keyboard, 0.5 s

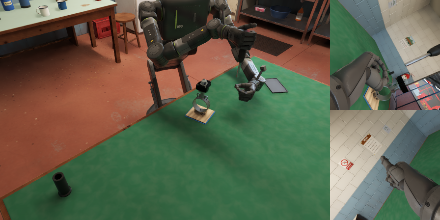R 400 409 974, 97 -5 -23, -23 -7 -97, 0, tips 66 95 80, 22 38 67, 5 35 63, -11 34 63, -29 46 73. L 346 686 979, -95 -23 -21, -21 -1 98, 0, tips 18 -40 105, 19 -54 107, 6 -44 68, -10 -41 60, -22 -40 55. Base. Camera 835, 0 64 77, 100 0 0

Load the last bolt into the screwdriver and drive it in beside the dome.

R> d5 f38 s3 q1 l1
